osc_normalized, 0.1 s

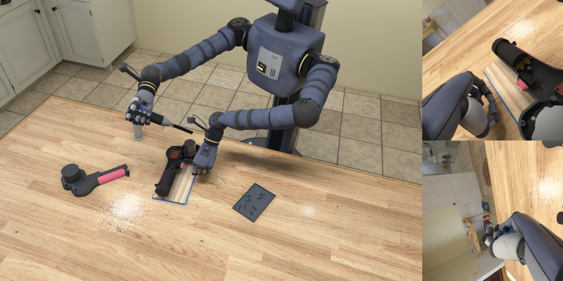R 794 24 366, 44 84 31, 66 -7 -74, 0, tips 36 65 103, 20 38 69, 5 37 69, -9 33 68, -22 30 67. L 619 97 34, 4 -12 -99, -92 -40 1, 0, tips 18 -39 106, 19 -52 108, 6 -45 63, -10 -43 56, -22 -42 50. Base. Camera 1151 725 1016, -49 -52 -70, -73 69 0

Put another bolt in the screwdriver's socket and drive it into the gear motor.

[0.000, 0.000, 0.000, 0.000, 0.000, 0.000, 1.00, 0.000, 0.000, 0.000, 0.000, 0.000, 0.000, 0.000, 0.000, 0.000, 0.000, 0.000, 0.000, 0.000, 0.000, 0.000, -0.030, 0.082, 0.015, 0.091, 0.120, -0.125, 1.00, 0.000, 0.000, 0.000, 0.000, 0.000, 0.000, 0.000, 0.000, 0.000, 0.000, 0.000, 0.000, 0.000, 0.000, 0.000, 0.000, 0.000, 0.000]
